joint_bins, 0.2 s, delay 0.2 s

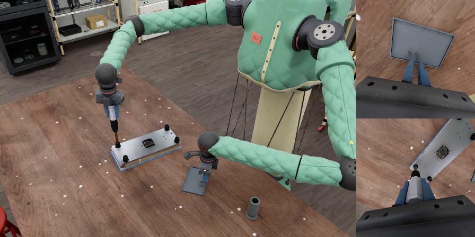R joints 75 45 -79 95 -101 90 5, 833 -241 230, 1 1 -100, -70 71 1, 29. L joints 52 47 -78 114 -120 86 13, 629 169 37, 0 0 -100, -80 -60 0, 12. Torso joints 754. Base. Camera 1261 790 1061, -48 -62 -62, -79 61 0

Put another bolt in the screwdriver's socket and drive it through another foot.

128 128 128 128 128 128 128 44 128 128 128 128 128 128 128 28 128 128 128 128
